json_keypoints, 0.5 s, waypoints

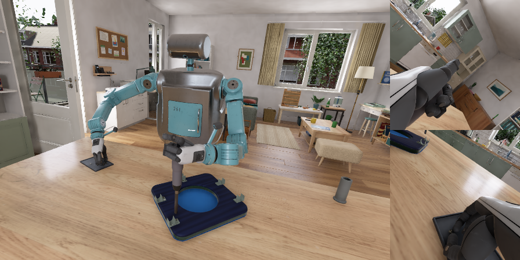R 400 -329 -1, -7 25 -97, 93 38 3, 0, tips 18 36 106, 19 58 108, 7 44 74. L 642 109 279, 0 -100 8, -100 0 -3, 0, tips 65 -95 80, 22 -33 65, 5 -30 62. Base. Camera 1108 356 497, -91 -27 -30, -31 95 7
{"right": {"points": [408.0, -358.9, 114.7, 390.2, -332.6, -1.5, 408.9, -325.0, -0.9], "thumb": [18.1, 35.7, 106.1], "index": [18.6, 58.3, 107.9], "middle": [6.6, 43.7, 74.1]}, "left": {"points": [641.7, 228.6, 269.3, 631.6, 109.0, 278.4, 651.6, 109.0, 279.0], "thumb": [65.1, -95.1, 79.6], "index": [21.7, -33.0, 65.4], "middle": [4.5, -29.8, 61.8]}, "base": [0.0, 0.0, 0.000]}

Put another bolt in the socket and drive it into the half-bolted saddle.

{"right": {"points": [408.0, -358.6, 113.0, 390.3, -332.3, -3.2, 408.8, -324.7, -2.5], "thumb": [17.4, 40.0, 106.4], "index": [18.6, 53.3, 107.9], "middle": [6.5, 43.9, 73.9]}, "left": {"points": [641.7, 228.7, 270.6, 631.5, 109.0, 279.0, 651.5, 109.0, 279.6], "thumb": [63.3, -95.8, 79.7], "index": [21.5, -35.7, 61.4], "middle": [4.7, -34.4, 57.7]}, "base": [-0.1, 0.2, 0.000]}
